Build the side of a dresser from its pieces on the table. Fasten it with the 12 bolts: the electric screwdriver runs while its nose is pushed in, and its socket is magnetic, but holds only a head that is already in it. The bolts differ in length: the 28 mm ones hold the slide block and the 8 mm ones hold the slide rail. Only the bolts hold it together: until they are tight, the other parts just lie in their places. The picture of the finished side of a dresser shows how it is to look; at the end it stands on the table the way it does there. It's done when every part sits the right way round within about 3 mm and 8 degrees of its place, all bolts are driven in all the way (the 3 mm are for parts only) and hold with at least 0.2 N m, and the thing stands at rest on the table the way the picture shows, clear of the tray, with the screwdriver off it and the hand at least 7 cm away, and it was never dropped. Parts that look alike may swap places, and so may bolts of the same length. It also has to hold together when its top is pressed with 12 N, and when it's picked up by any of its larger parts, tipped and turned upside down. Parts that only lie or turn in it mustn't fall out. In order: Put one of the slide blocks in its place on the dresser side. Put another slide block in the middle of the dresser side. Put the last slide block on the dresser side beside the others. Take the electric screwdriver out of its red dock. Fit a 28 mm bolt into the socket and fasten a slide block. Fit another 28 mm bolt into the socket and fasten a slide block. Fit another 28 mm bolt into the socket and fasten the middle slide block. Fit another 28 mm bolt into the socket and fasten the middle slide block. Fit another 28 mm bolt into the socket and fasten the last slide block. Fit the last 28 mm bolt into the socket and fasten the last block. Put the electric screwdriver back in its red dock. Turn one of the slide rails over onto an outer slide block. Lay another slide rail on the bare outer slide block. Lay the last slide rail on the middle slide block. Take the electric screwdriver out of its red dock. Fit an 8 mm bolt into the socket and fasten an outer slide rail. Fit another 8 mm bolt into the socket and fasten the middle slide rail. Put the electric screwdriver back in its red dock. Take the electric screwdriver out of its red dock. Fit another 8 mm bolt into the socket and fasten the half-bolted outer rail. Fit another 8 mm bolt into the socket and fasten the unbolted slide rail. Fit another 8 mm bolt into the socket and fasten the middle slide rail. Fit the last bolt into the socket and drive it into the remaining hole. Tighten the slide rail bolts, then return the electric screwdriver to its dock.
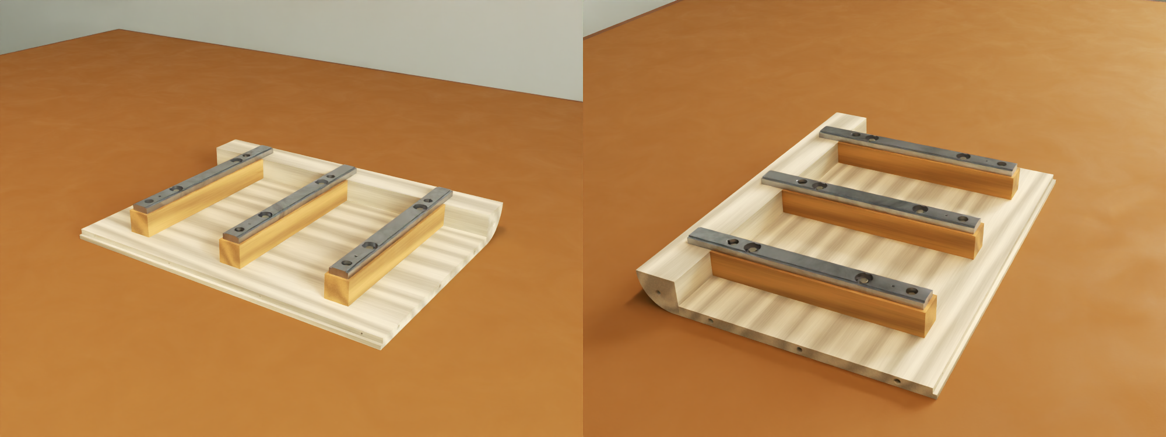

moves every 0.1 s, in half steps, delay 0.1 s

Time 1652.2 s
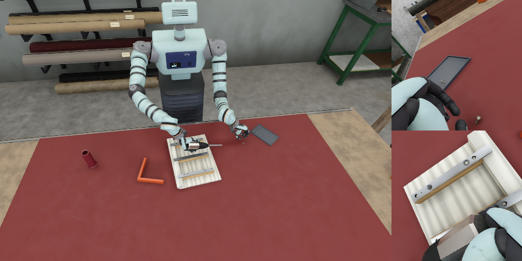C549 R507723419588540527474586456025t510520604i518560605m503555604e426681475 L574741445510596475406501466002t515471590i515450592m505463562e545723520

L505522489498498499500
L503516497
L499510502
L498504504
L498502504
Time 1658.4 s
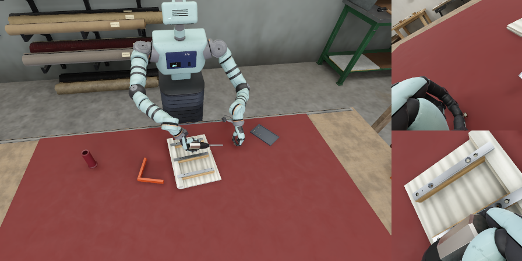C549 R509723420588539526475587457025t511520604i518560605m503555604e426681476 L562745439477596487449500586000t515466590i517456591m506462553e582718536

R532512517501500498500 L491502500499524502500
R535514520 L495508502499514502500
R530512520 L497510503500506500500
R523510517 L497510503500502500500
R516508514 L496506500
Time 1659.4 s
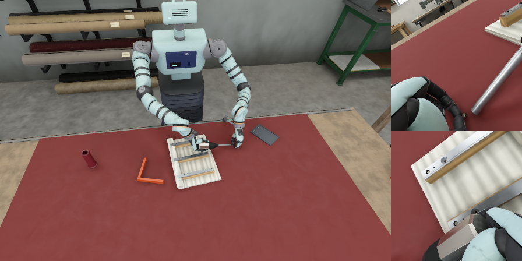C549 R521731425589538527476587458024t511520604i518560605m503555604e435685478 L560748438475596490464500593000t515466590i516456591m506462553e584717536

R497496501
hold
hold
Lt500497499i500502499m500500501
Lm500501502
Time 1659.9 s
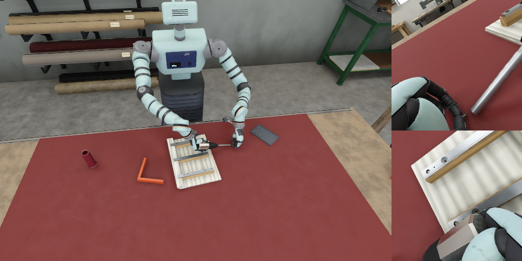C549 R521731425589538527476587458024t511520604i518560605m503555604e436685478 L560748438475596490464500593000t515466590i516456591m506462553e584717536

hold
Lm500500502
Lt501496498i501503498m500500501
Rt502520494 Lt501495498i501504498m500500499
hold
Lm500499498
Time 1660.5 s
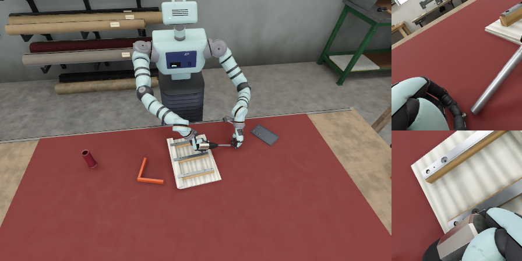C549 R521731425589538527476587458024t511520604i518560605m503555604e436685478 L561748438475596490464500593000t516466589i517456591m506463555e584717536

hold
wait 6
R499496502
R501496503
R504494502
R506494501
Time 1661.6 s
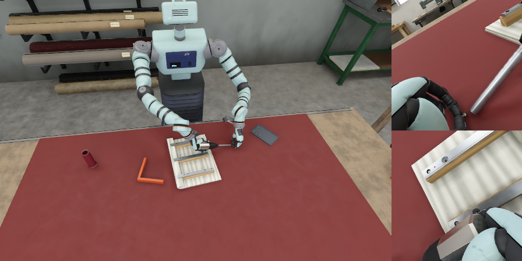C549 R521731425589538527476587458024t511520604i518560605m503555604e436685478 L561748438475596490464500593000t516466589i517456591m506462553e584717536

hold
R500496500
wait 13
Rt503520494
hold
hold
hold
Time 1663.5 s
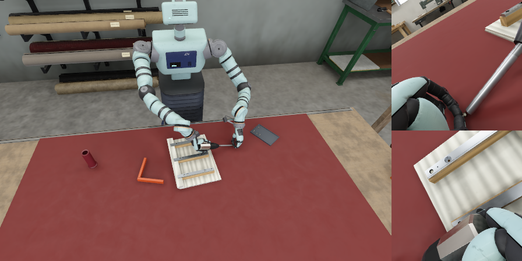C549 R522731425589538527476587458024t511520604i518560605m503555604e438685478 L561748438475596490464500593000t516466589i517456591m506462553e584717536

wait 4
R498496504
R500496504
R502496505
R504494506
R505494504
R503496503
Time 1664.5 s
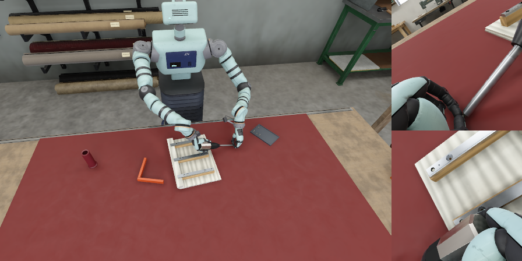C549 R523731425589538527476587458024t511520604i518560605m503555604e439685478 L561748438475596490464500593000t516466589i517456591m506462553e584717536

R504496506
R506496507
R506496505
R506496505i500483495
R507496508
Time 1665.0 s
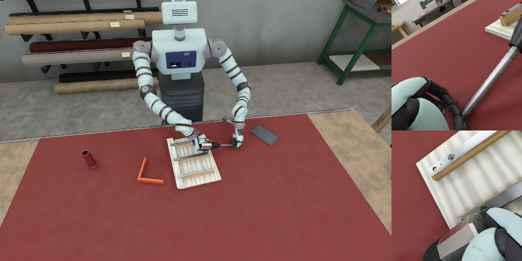C549 R524731425589538527475587458024t511520604i518560605m503555604e440684479 L561748438475596490464500593000t515466589i517456591m506462553e584717536

R507498508
R508498506
R508498506
R507498508 Lt502495498
R507498508
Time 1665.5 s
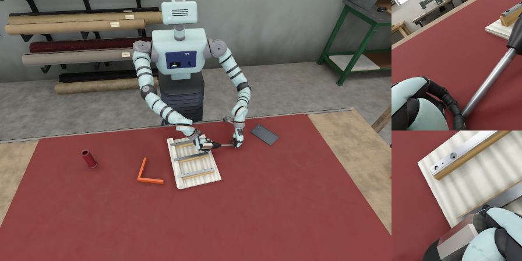C549 R525731425589538527475587457024t510521604i519559605m503555604e441684479 L561748438475596490464500593000t515466589i517456591m506462553e584717536

R507498508
R507498508
hold
hold
hold
Rt504520494
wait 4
Lt501497499i500502499
Lt500500499i500501500
Lt500501500i500499500
Lt500502500i500498500
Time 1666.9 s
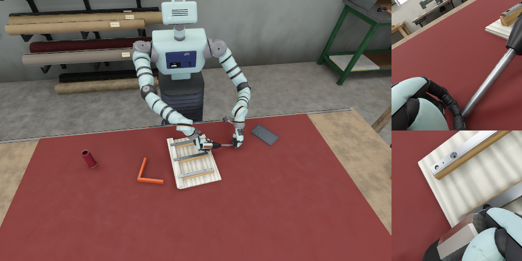C549 R525731425589538527475587457024t510521604i519559605m503555604e441684479 L561748438475596490464500593000t515466589i517455591m506462553e584717536

Lt500503500i500497500
Rt504520494 Lt500504501i500496501
Lt501505501i500495501
Lt502505502i500495502
hold
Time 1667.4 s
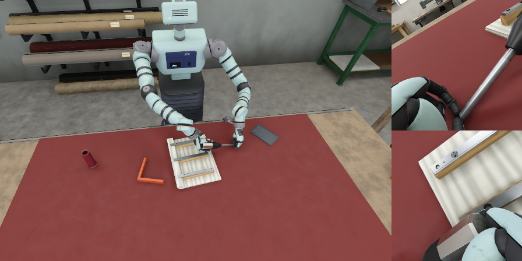C549 R526731426589538527475587458024t511520604i519559605m503555604e441684479 L561748438475596490464500593000t513469588i517452590m506462553e584717536

Ri498483495 Lt502504502i500497502
hold
Lt501502502
L497502503
R495494502 Lt500501502
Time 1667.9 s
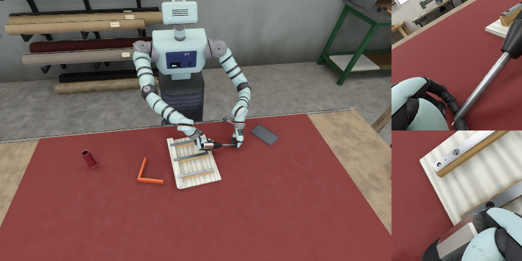C549 R526731426589538527476587458024t511520604i518560605m503555604e442684479 L561748438475596490464500593003t515472589i517450591m506462553e584717536

R489492500
R481492498 Lt500501501
R477492496
R475488493 Lt500500501i500499501
R478486495 Li499500501
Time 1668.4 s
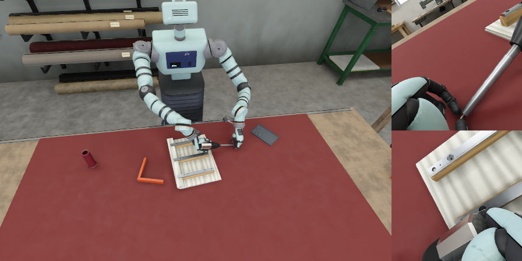C549 R523730425589538527476587458024t512520604i518560605m503555604e439684478 L561748438475596490464500593003t515472590i517450591m506462553e584717536

R484488497
R489492500 Lt499500501
hold
Li500500501
hold
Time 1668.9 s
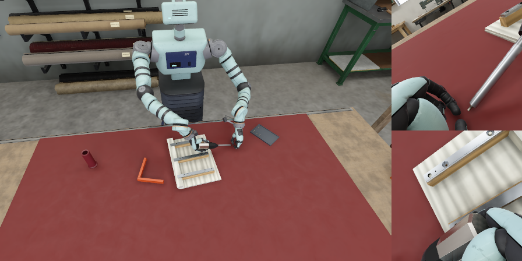C549 R520729424589538527476587458024t512520604i518560605m503555604e436684478 L560748438475596490464500593003t515471590i516450591m506462553e584717536

hold
Li501501501
hold
Lt499500501
Rm501493497
hold
Lt499499501
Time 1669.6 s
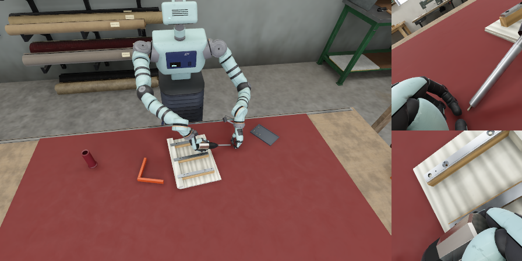C549 R520729424589538527476587458024t512520604i518560605m503555604e436684478 L560748438475596490464500593002t515471590i517451592m506462553e584717536

hold
Li499499500
Lt499500500
Rt502521493
hold
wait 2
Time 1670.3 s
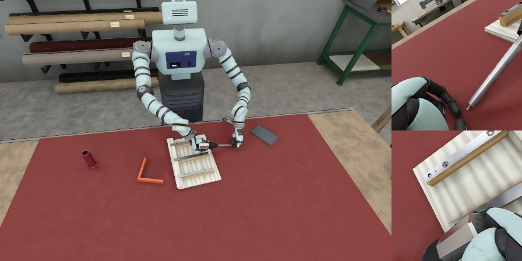C549 R520729424589538527476587458024t511521604i518560605m503555604e436684478 L560748438475596490464500593002t514471589i516451591m506462553e584717536

Lt500500501
Rt502520494
Li500499501
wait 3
Li501499501
hold
hold
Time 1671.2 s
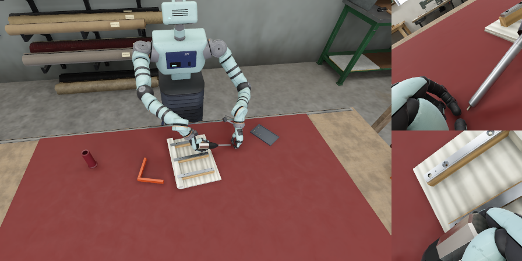C549 R520729424589538527476587458024t511521604i518560605m503555604e436684478 L560748438475596490464500593002t515471589i517451591m506462553e584717536

Li500499501
hold
hold
Lt499501501
hold
Li499499501
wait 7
Lt500500501
hold
R494490499 L499498502t500499501
R486482496 L499490502i500500501
R479466493497498501500t503520493 L499472502502500496500
